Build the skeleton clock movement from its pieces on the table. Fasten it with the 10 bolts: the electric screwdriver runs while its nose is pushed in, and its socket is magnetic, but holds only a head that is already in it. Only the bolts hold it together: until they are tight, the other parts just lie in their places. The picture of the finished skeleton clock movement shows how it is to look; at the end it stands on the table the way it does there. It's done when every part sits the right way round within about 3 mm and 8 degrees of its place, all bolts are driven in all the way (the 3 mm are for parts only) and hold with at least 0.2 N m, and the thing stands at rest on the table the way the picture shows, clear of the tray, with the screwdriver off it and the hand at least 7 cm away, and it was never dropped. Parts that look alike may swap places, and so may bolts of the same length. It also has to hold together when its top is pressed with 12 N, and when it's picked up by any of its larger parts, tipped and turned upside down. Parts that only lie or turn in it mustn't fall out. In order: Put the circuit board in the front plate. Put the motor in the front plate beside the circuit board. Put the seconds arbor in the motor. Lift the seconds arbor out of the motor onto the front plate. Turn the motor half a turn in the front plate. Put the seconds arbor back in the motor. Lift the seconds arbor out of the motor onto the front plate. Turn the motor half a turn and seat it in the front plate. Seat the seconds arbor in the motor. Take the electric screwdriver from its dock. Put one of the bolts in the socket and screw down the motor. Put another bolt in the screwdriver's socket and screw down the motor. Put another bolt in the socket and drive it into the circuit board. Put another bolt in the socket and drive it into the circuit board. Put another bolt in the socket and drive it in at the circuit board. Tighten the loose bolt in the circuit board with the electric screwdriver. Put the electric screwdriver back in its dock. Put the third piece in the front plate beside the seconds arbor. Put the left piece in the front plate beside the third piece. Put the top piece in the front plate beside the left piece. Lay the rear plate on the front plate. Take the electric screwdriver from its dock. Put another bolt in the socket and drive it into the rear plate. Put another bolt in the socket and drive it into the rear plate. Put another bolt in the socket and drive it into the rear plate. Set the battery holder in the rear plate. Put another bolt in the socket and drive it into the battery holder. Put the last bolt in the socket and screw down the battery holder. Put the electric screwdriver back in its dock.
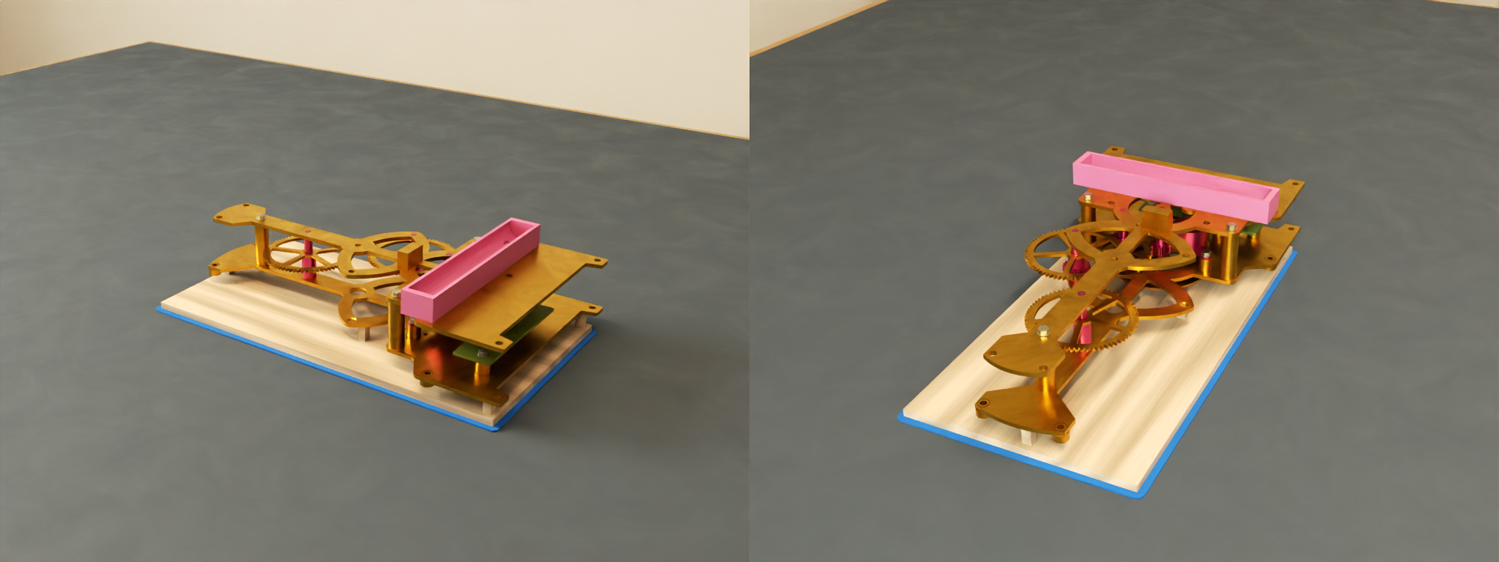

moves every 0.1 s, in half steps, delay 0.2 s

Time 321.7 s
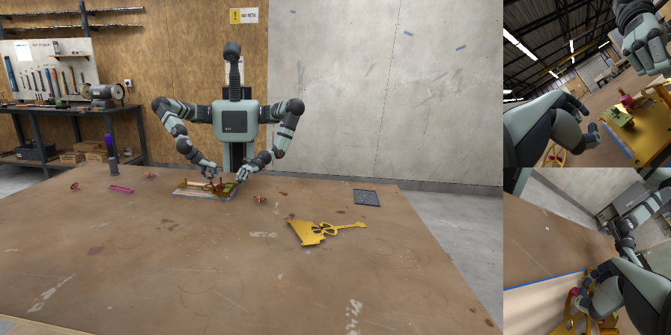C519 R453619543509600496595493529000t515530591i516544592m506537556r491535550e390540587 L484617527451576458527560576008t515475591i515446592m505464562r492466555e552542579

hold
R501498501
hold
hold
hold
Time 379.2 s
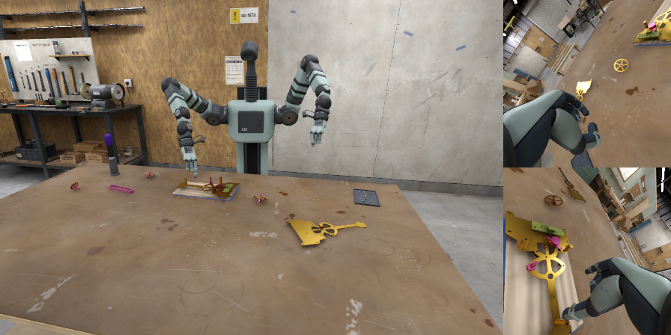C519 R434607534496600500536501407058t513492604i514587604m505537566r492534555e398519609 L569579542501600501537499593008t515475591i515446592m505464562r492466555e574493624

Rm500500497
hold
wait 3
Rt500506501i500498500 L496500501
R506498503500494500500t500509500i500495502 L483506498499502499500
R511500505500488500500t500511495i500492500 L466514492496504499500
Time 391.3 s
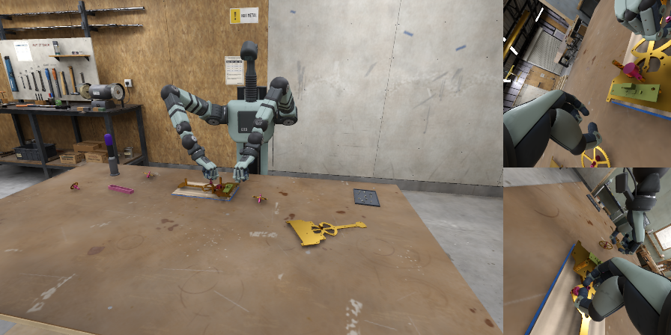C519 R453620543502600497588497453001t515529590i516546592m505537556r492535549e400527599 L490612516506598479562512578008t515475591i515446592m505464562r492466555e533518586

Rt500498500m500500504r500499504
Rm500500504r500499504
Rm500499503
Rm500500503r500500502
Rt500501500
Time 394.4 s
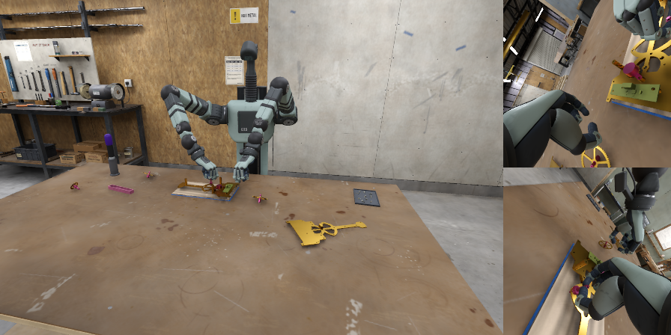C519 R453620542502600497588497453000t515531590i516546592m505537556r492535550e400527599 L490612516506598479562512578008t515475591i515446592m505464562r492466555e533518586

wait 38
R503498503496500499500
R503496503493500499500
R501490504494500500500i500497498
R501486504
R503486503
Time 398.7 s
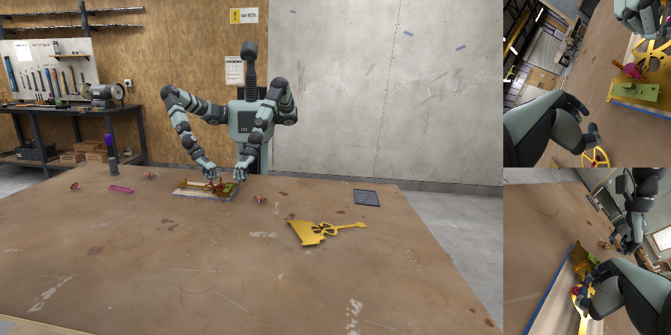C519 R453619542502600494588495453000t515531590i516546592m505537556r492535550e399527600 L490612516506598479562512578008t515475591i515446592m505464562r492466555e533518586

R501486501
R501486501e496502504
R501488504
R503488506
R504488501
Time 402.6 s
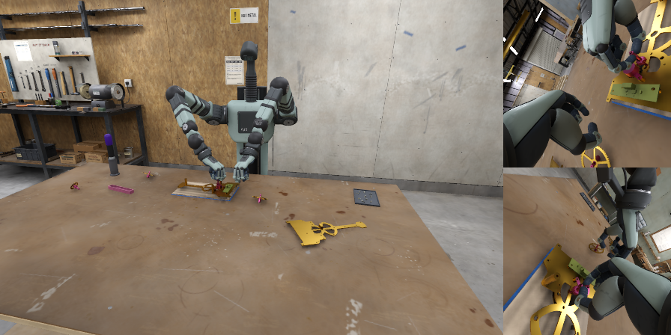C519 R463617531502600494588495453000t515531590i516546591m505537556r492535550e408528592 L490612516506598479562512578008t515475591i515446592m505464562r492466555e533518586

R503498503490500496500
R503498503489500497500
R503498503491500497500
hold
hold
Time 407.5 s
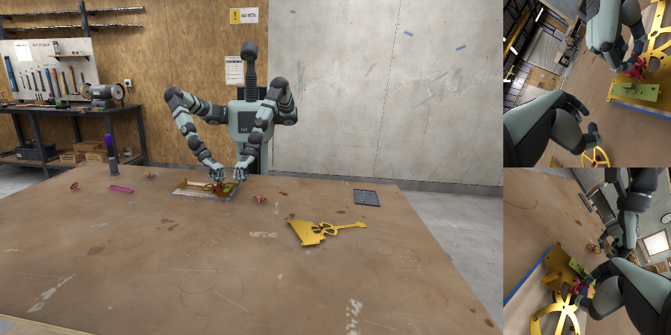C519 R462618531505599486588489453000t515531590i516546592m505537556r492535550e405529593 L490612516506598479562512578008t515475591i515446592m505464562r492466555e533518586

hold
hold
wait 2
R501500501497500500500
R503500503
R503502503499500499500
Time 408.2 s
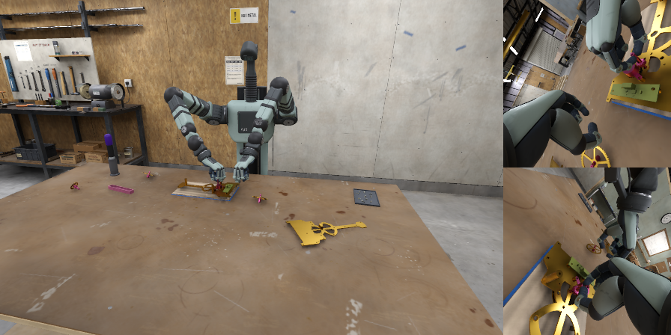C519 R462618531505599485588489453000t515531590i516546592m505537556r492535550e405529593 L490612516506598479562512578008t515475591i515446592m505464562r492466555e533518586

R503500503499500499500
hold
hold
hold
hold
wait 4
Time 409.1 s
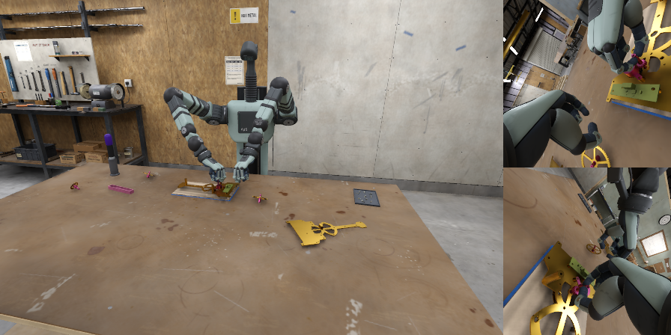C519 R463618531506599484588488454000t515531590i516546592m505537556r492535550e405530593 L490612516506598479562512578008t515475591i515446592m505464562r492466555e533518586

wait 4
Rt500502499
hold
hold
Rt500503499i501496498
hold
hold
hold
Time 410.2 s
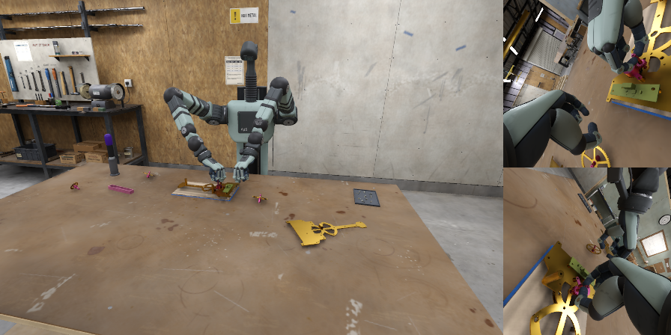C519 R463618531506599484588488454000t515530590i516545592m505537556r492535550e405530593 L490612516506598479562512578008t515475591i515446592m505464562r492466555e533518586

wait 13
R501500501
R501502501
R501502501
hold
hold
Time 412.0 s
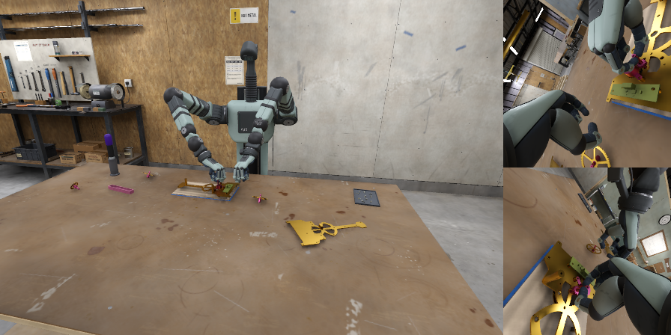C519 R463619531506599484588488454000t515530591i516545592m505537556r492535550e405530593 L490612516506598479562512578008t515475591i515446592m505464562r492466555e533518586

hold
hold
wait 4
Rt501504498
hold
R501500501
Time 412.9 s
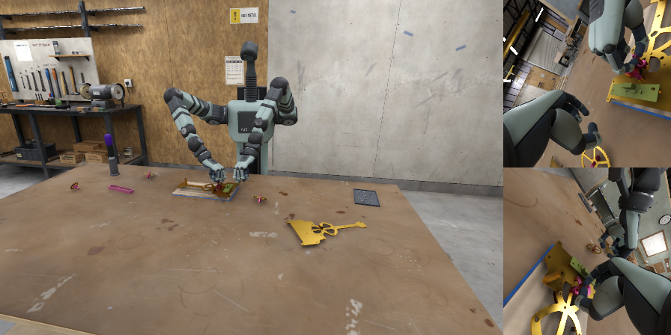C519 R463619531506599484588488454000t515530590i516545592m505537556r492535550e405530593 L490612516506598479562512578008t515475591i515446592m505464562r492466555e533518586

R501502501
Rt500503499
hold
hold
hold
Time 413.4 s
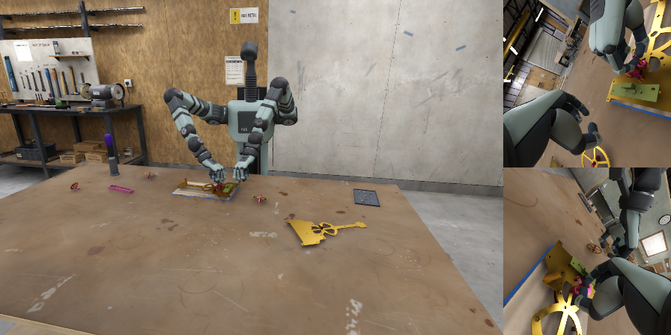C519 R463619531506599484588488454000t515530590i516545592m505537556r492535550e405530593 L490612516506598479562512578008t515475591i515446592m505464562r492466555e533518586

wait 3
Rt501503499
hold
hold
R503498503
R501496504499494501500
R501496504499482501500
R501498501499480501500t500504498
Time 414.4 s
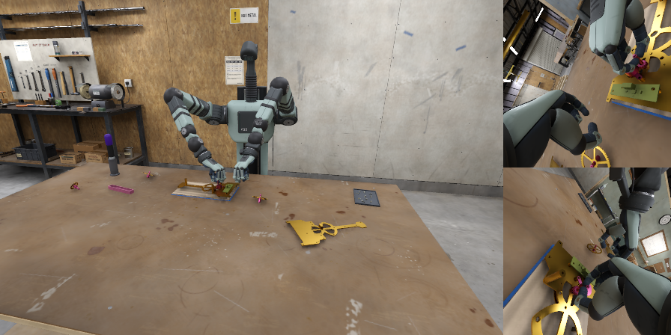C519 R463619531506599484589488457000t515530591i516545592m505537556r492535550e405530593 L490612516506598479562512578008t515475591i515446592m505464562r492466555e533518586

R501500501
hold
R501500501
R501500501
hold
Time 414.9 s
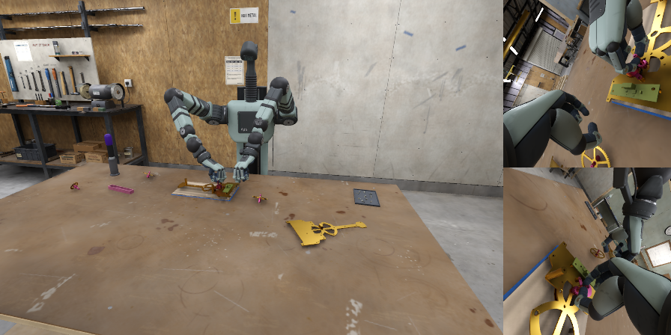C519 R463619531506599484592488463000t515530590i516545592m505537556r492535550e405531592 L490612516506598479562512578008t515475591i515446592m505464562r492466555e533518586

hold
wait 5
R501498501
R501496501500496500500
R501496501500486500500
R503498503500478503500
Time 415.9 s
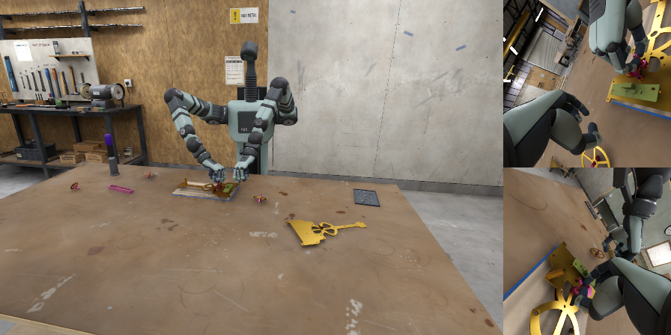C519 R463619531507599484593488465000t515531590i516545592m505537556r492535550e405531592 L490612516506598479562512578008t515475591i515446592m505464562r492466555e533518586

R503500503500484503500
R501502501
hold
hold
hold
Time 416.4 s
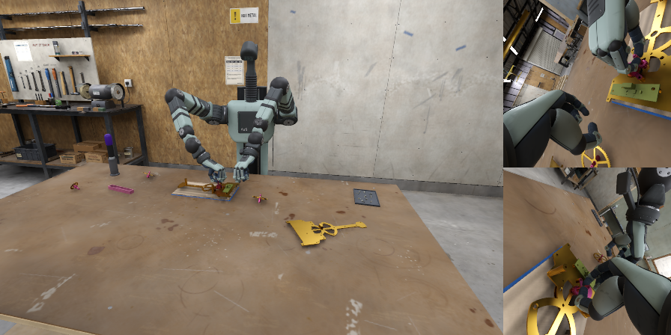C519 R463619531507599485596489474000t515531590i516545592m505537556r492535550e407531591 L490612516506598479562513578008t515475591i515446592m505464562r492466555e533518586

hold
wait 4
Rt501503499
R501498501
R501496501
R501496501500490500500
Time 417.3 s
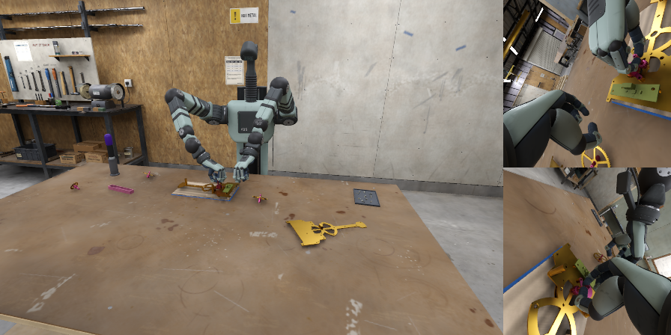C519 R463619531507599485596489474000t515530590i516545592m505537556r492535550e407531591 L490612516506598479562512578008t515475591i515446592m505464562r492466555e533518586

R501498501499478501500
R501500501499480501500
hold
R501502501
hold
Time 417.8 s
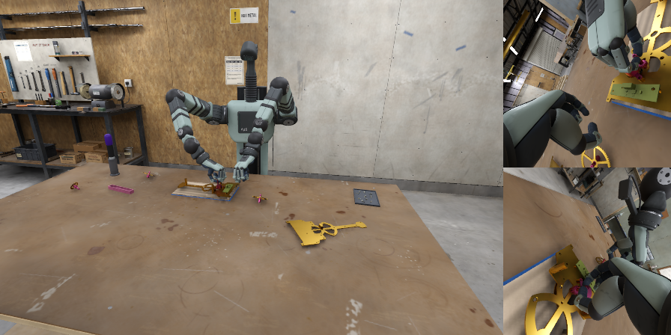C519 R463619531508599486598490485000t516530590i516545592m505537556r492535550e408532590 L490612516506598479562512578008t515475591i515446592m505464562r492466555e533518586

R501500501
hold
hold
hold
hold
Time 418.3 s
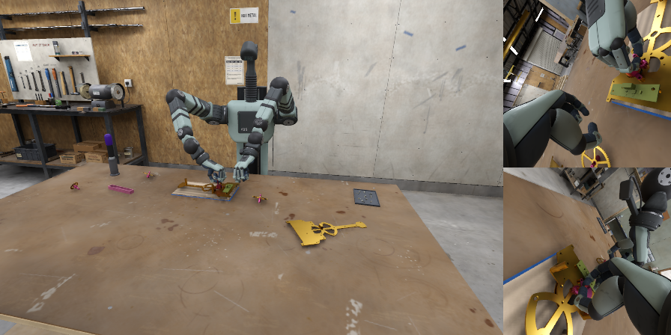C519 R463619531508599486598490485000t516530590i516545592m505537556r492535550e408532590 L490612516506598479562512578008t515475591i515446592m505464562r492466555e533518586

Rt499503499
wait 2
R503494503500498497500t500503499
R503490503500496497500
R503492503499490499500
R503494503499484499500
R501498504500480500500
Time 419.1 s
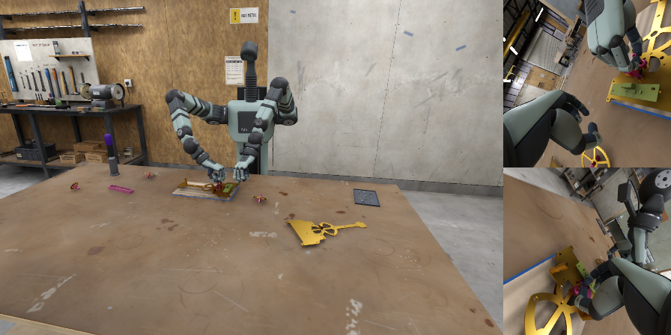C519 R463618531510598486598488487000t515530590i516545592m505537556r492535550e408532590 L490612516506598479562512578008t515475591i515446592m505464562r492466555e533518586

R501498504500476503500
R503498503499470504500
R501498501499468501500
R501500501499468501500
R503500500500466503500
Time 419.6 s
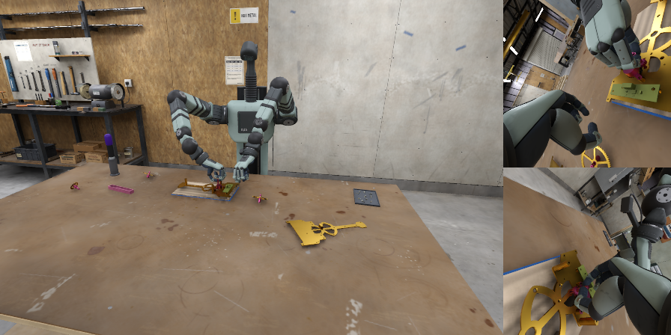C519 R463618531512599488599489510000t515530591i516545592m505537556r492535550e412533587 L490612516506598479562512578008t515475591i515446592m505464562r492466555e533518586

R503500500499466504500
R503498503499466504500
R501498504500468503500
R503496503499468501500
R501498501499468501500
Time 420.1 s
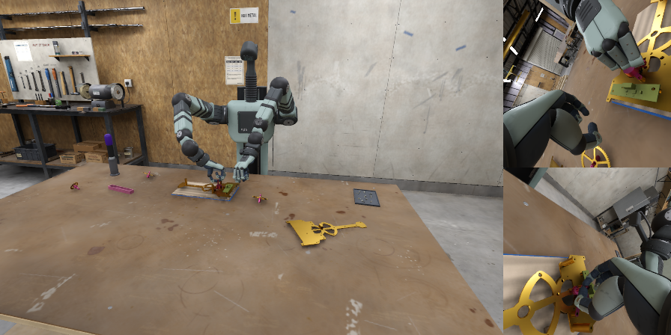C519 R463618532513599491590492543000t515530591i516545592m505537556r492535550e419536582 L490612516506598479562512578008t515475591i515446592m505464562r492466555e533518586

R503498503500466503500
R501498501500466503500
R501498501497468503500
R501500504497468503500
R501500504500468503500
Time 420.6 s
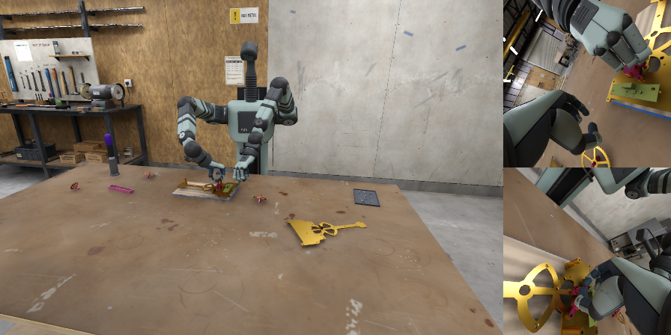C519 R463618531514599494573494569000t515530591i516545592m505537556r492535550e426540578 L490612516506598479562512578008t515475591i515446592m505464562r492466555e533518586

R503500503500472503500
R503498503499478501500
R501500504499482501500
R500500503500486503500
R500498503499488501500
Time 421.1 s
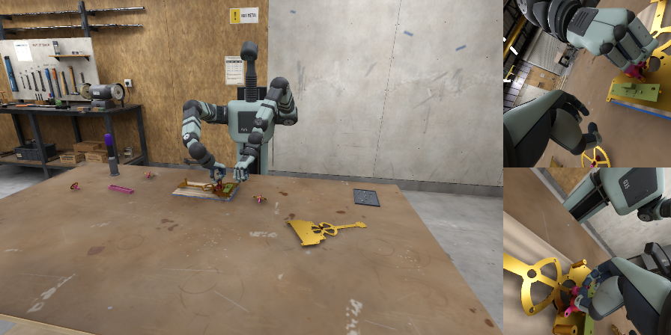C519 R463618532513599497555495583000t515530591i516545592m505537556r492535550e432543576 L490612516506598479562512578008t515475591i515446592m505464562r492466555e533518586

R500498503500492500500
R501498501500494500500
R501500501500494500500
hold
R501498504
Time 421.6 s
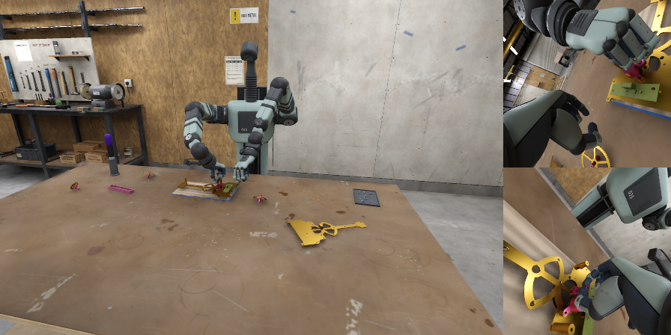C519 R463618532513599498548496588000t515530591i516545592m505537556r492535550e434545575 L490612516506598479562512578008t515475591i515446592m505464562r492466555e533518586

hold
hold
Rt500504498
hold
hold
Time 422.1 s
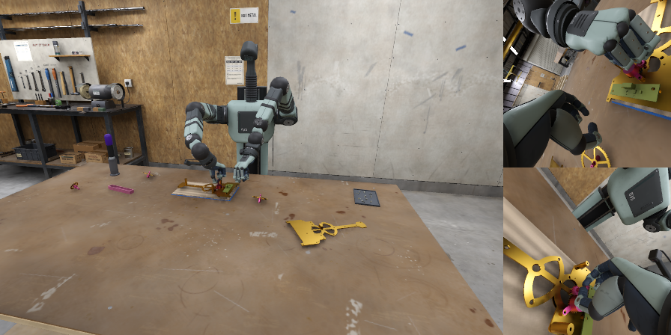C519 R463618532513599498547496588000t515530590i516545592m505537556r492535550e434545575 L490612516506598479562512578008t515475591i515446592m505464562r492466555e533518586

hold
hold
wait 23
R500500503496500501500
R500502506492500500500
R500502506
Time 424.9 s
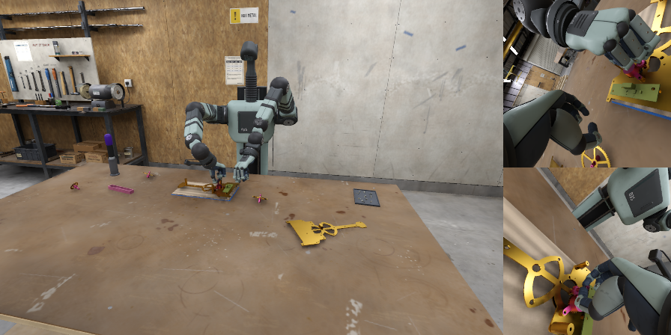C519 R463618532512599497547497588000t515530590i516545592m505537556r492535550e434544575 L490612516506598479562512578008t515475591i515446592m505464562r492466555e533518586

R501500504497500500500t501503499
hold
hold
hold
hold
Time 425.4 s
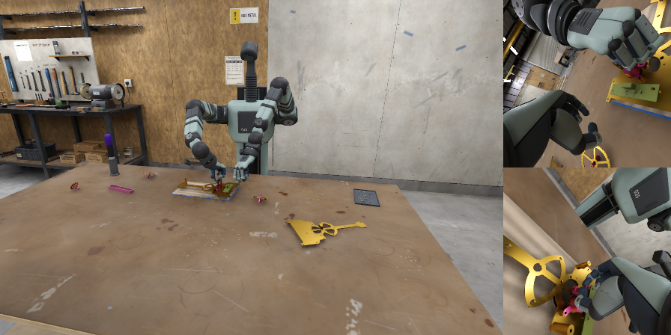C519 R463619532513599494547499588000t515530590i516545592m505537556r492535550e434542576 L490612516506598479562512578008t515475591i515446592m505464562r492466555e533518586

hold
hold
hold
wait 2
R500500503
hold
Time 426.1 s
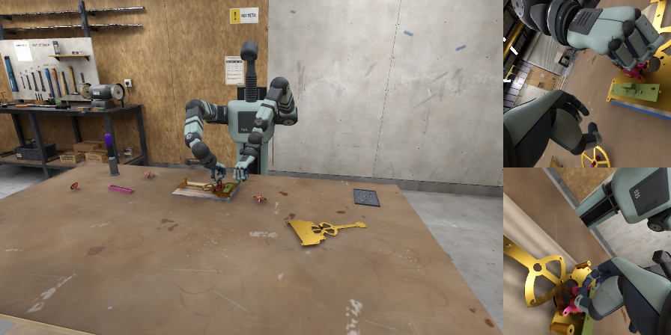C519 R463619532513599494547499588000t515530591i516545592m505537556r492535550e434542576 L490612516506598479562512578008t515475591i515446592m505464562r492466555e533518586

hold
hold
R503500503
hold
hold
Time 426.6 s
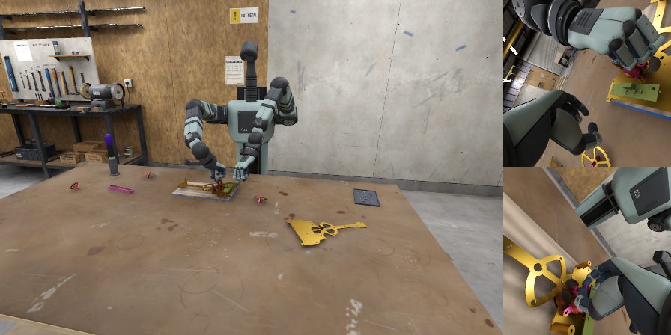C519 R463619532513599494547499588000t515530591i516545592m505537556r492535550e434542576 L490612516506598479562513578008t515475591i515446592m505464562r492466555e533518586

R500500503
hold
hold
hold
hold
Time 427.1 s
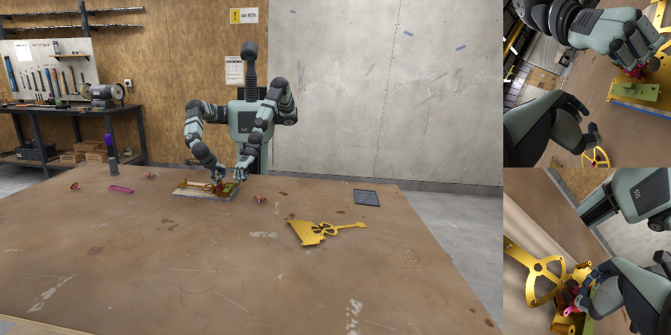C519 R463619532513599494547499588000t515530590i516545592m505537556r492535550e434542576 L490612516506598479562512578008t515475591i515446592m505464562r492466555e533518586

R501496501
R501496501500498500500
R503496503499488501500t500504498
R501496504499478501500
R501498504499484501500
R501502504500494500500
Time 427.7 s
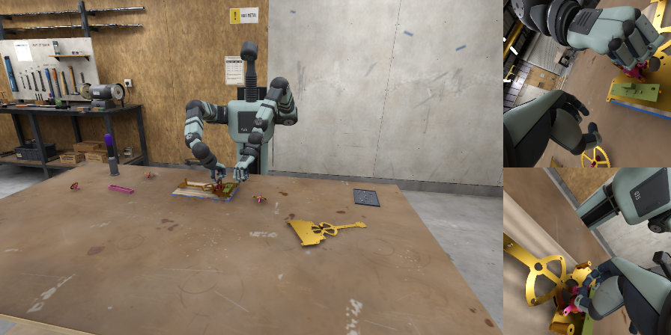C519 R463619532512599495541500591000t515530590i516545592m505537556r492535550e436543575 L490612516506598479562512578008t515475591i515446592m505464562r492466555e533518586

hold
hold
hold
Rt501503499
hold
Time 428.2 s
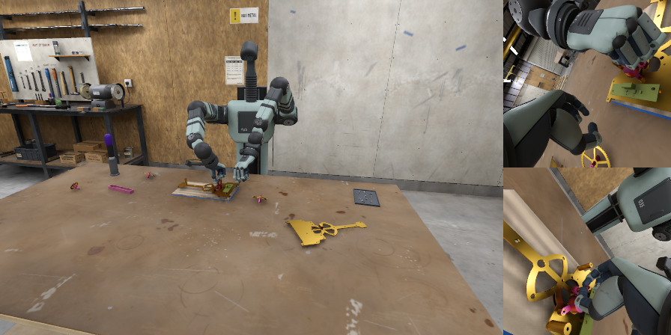C519 R463619532513599495537500593000t515531590i516545592m505537556r492535550e436544575 L490612516506598479562512578008t515475591i515446592m505464562r492466555e533518586

hold
hold
hold
hold
R500500503
hold
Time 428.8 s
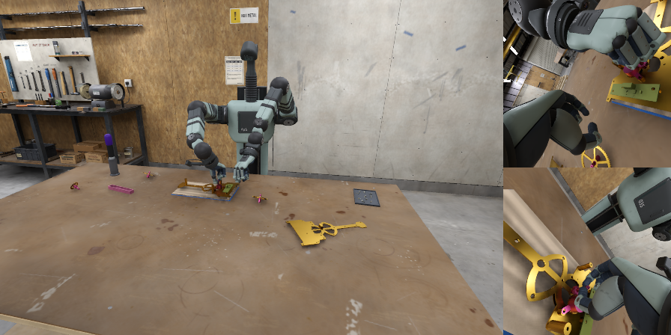C519 R463619532513599495537500593000t515530590i516545592m505537556r492535550e436544575 L490612516506598479562512578008t515475591i515446592m505464562r492466555e533518586

R500502503
hold
hold
hold
hold
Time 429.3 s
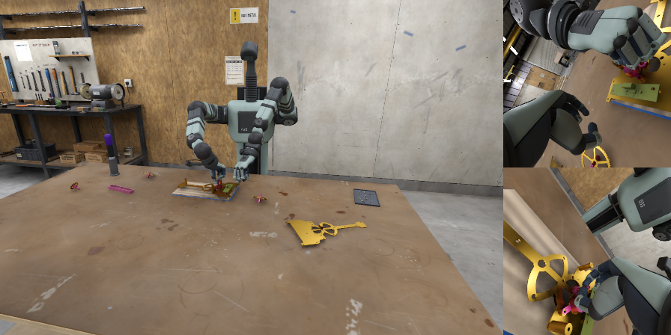C519 R463619532513599495537500593000t515530590i516545592m505537556r492535550e436544575 L490612516506598479562513578008t515475591i515446592m505464562r492466555e533518586

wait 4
R501498501
R501496501
R501496501499494501500t500504498
R501496501499482501500
R501498504499480501500e518510495
R501502504
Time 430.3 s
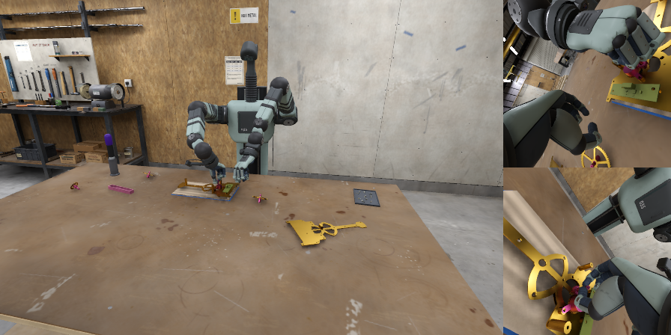C519 R463619532513599496531500595000t515530590i516545592m505537556r492535550e438544575 L490612516506598479562512578008t515475591i515446592m505464562r492466555e533518586

R500502503500496500500t500503499
hold
R500500503
hold
hold
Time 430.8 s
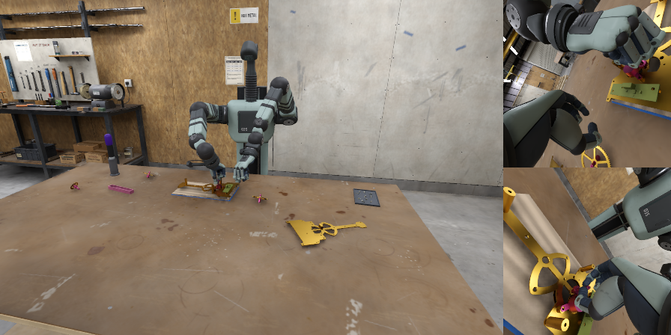C519 R463619532513599496526500597000t515531590i516545592m505537556r492535550e439545574 L490612516506598479562513578008t515475591i515446592m505464562r492466555e533518586

hold
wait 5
R500496503500498500500
R501496504500488503500
R503498503500478503500
R503500503499484501500
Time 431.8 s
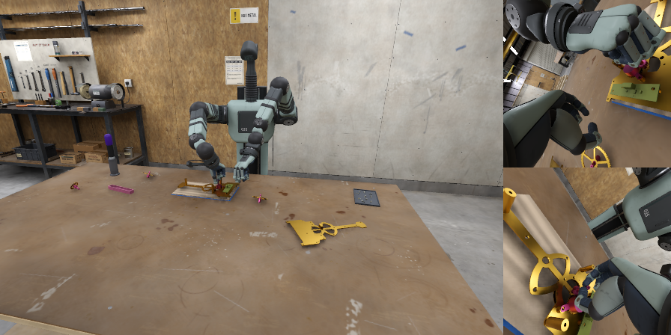C519 R463619532512599497523500597000t515530591i516545592m505537556r492535550e440545574 L490612516506598479562512578008t515475591i515446592m505464562r492466555e533518586

R500502503
hold
hold
hold
hold
